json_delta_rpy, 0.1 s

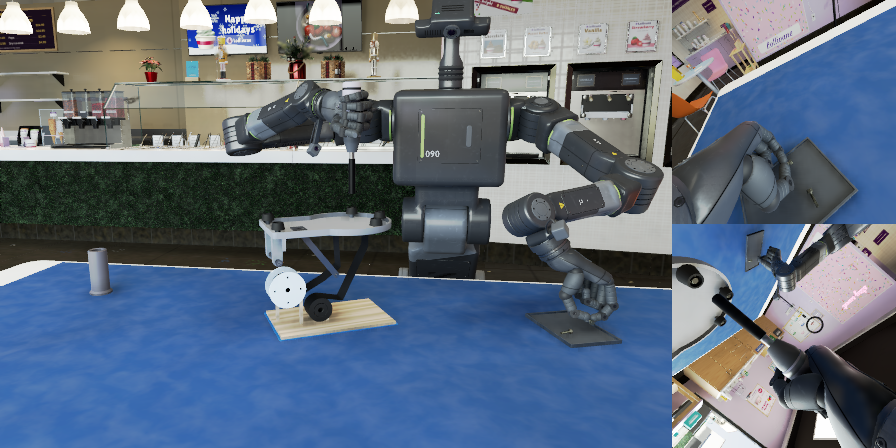R 513 -198 372, 100 2 -8, -3 99 -13, 0, tips 36 63 103, 20 35 71, 5 34 71, -9 30 66, -21 28 66. L 521 244 16, 19 3 -98, 15 -99 0, 0, tips 18 -39 106, 19 -52 108, 7 -45 63, -10 -43 56, -22 -42 51. Base. Camera 1491 -43 381, -97 -17 -20, -18 98 -1

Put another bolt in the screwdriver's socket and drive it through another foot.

{"right": {"position": {"x": 0.2, "y": -0.4, "z": 0.1}, "rotation": {"roll": 0.5, "pitch": 0.2, "yaw": -0.5}}, "left": {"position": {"x": 0.7, "y": 0.2, "z": 0.0}, "rotation": {"roll": 0.1, "pitch": 0.1, "yaw": -0.5}}}
